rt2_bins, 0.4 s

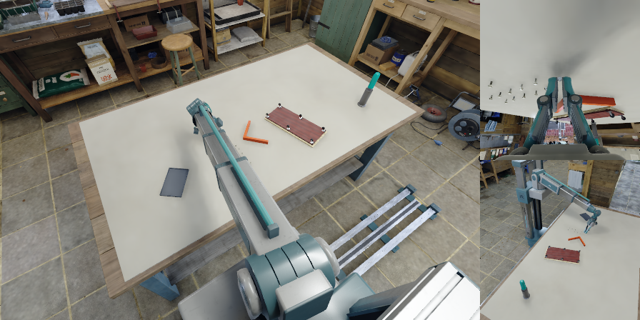R 738 -241 28, -26 -43 -86, 87 -50 -1, 6. Base. Camera 18 130 902, 51 -33 -79, -54 -84 0

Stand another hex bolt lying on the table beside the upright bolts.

0 130 128 127 129 128 178 254 128 128 128
